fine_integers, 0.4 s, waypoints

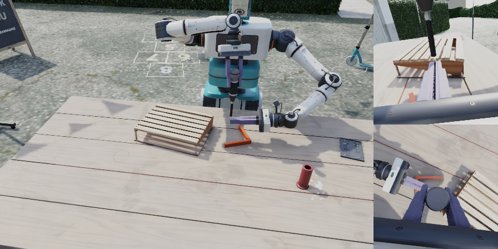R 438 2 289, 33 10 -94, 26 -96 0, 36. L 434 12 99, 0 -99 -11, -100 0 0, 2. Base. Camera 1634 -20 875, -82 -13 -56, -15 99 0
43822,186,28859,-30168,-4049,-5349,3584,43381,1166,9940,12969,-12877,11539,169,0,0,0

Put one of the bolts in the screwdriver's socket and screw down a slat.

43735,199,27938,-30157,-4057,-5341,2030,43364,1171,9958,12967,-12877,11541,0,-14,-1,1
